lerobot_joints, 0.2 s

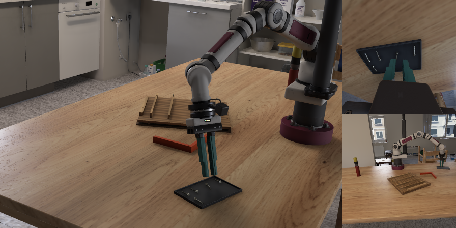R joints -69 60 66 10 61 70, 113 530 43, -31 19 -93, -56 -83 2, 13. Camera -309 1556 567, 44 -84 -32, -87 -49 6
{"j1.pos": -68.7, "j2.pos": 60.4, "j3.pos": 66.1, "j4.pos": 10.5, "j5.pos": 61.2, "j6.pos": 70.0, "grip.pos": 16}

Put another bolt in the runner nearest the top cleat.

{"j1.pos": -61.8, "j2.pos": 63.1, "j3.pos": 69.7, "j4.pos": 31.3, "j5.pos": 63.7, "j6.pos": 47.8, "grip.pos": 16}
